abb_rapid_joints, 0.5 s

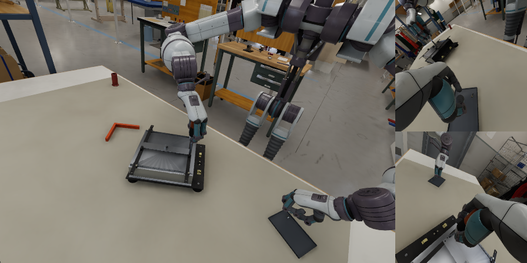R joints 55 53 -63 109 74 -55 -12, 589 -147 197, -3 0 -100, 50 87 -1, 21, tips 21 35 153, 34 76 154, 8 78 154. L joints 45 61 -65 95 103 -56 -75, 525 300 55, 0 -1 -100, -1 100 -1, 2, tips 24 -42 133, 27 -74 135, 9 -54 93. Torso joints 570. Base. Camera 1074 167 652, -68 -42 -60, -61 78 15
T_ROB_R: MoveAbsJ [55.2,53.2,-62.8,109.4,74.0,-55.4,-12.2], vmax, fine, tool0;
T_ROB_R: g_MoveTo 21.5;
T_ROB_R: Set_thumb [21.4,35.4,153.3];
T_ROB_R: Set_index [34.3,76.2,153.9];
T_ROB_R: Set_middle [8.4,78.4,154.1];
T_ROB_L: MoveAbsJ [45.4,60.9,-64.9,94.7,102.9,-55.5,-74.7], vmax, fine, tool0;
T_ROB_L: g_MoveTo 1.7;
T_ROB_L: Set_thumb [24.0,-42.1,133.1];
T_ROB_L: Set_index [26.7,-74.3,135.2];
T_ROB_L: Set_middle [8.9,-54.3,92.7];
Set_torso [570.4];
Set_base [0.0,0.0,0.0];

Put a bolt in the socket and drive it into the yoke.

T_ROB_R: MoveAbsJ [54.9,53.4,-62.8,109.6,73.9,-55.2,-12.2], vmax, fine, tool0;
T_ROB_R: g_MoveTo 6.7;
T_ROB_R: Set_thumb [23.4,61.3,145.3];
T_ROB_R: Set_index [31.5,66.2,150.0];
T_ROB_R: Set_middle [8.5,65.4,148.1];
T_ROB_L: g_MoveTo 1.9;
T_ROB_L: Set_thumb [24.0,-42.0,133.1];
T_ROB_L: Set_middle [8.9,-54.5,92.5];
Set_base [0.1,-0.1,0.0];
